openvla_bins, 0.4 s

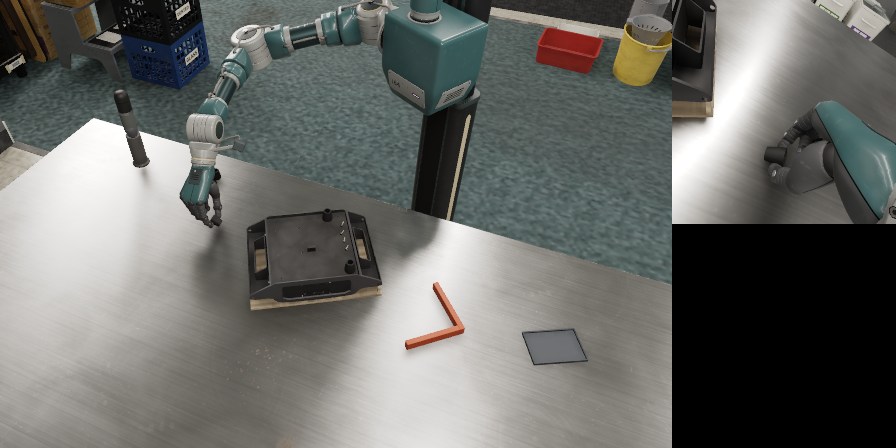R -306 -13 1401, 18 74 64, -39 66 -65, 10, tips 16 29 124, 16 64 126, 6 44 69, -10 41 61, -22 40 55. Base. Camera 1010, 1 -70 -71

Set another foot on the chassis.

127 131 130 107 160 96 0 128 128 128 128 128 128 128 128 128 128 128 128 128 128 128 128 128 128
